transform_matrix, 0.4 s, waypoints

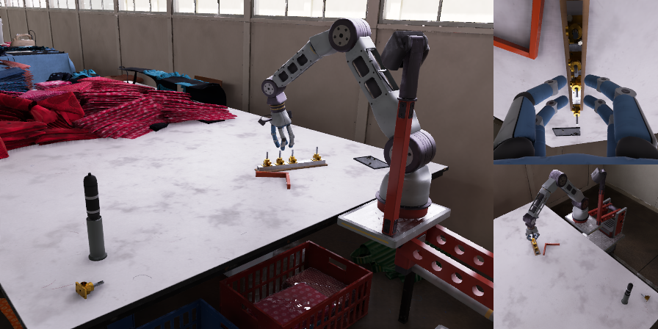R 865 -3 107, -7 -21 -97, 94 -34 0, 26, tips 18 -21 146, 18 21 146, -18 20 146, -18 -21 146. Base. Camera -363 1299 635, 70 -63 -33, -66 -75 2
matrix: 0.329 0.941 -0.074 0.865 0.917 -0.337 -0.214 -0.003 -0.227 0.003 -0.974 0.107; gripper: 0.026; thumb: 0.018 -0.021 0.146; index: 0.018 0.021 0.146; middle: -0.018 0.020 0.146; ring: -0.018 -0.021 0.146
base: 0.000 0.000 0.000

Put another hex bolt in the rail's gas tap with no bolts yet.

matrix: 0.328 0.941 -0.076 0.866 0.917 -0.337 -0.215 -0.003 -0.228 0.001 -0.974 0.112; gripper: 0.028; thumb: 0.018 -0.023 0.147; index: 0.018 0.023 0.147; middle: -0.018 0.023 0.147; ring: -0.018 -0.023 0.147
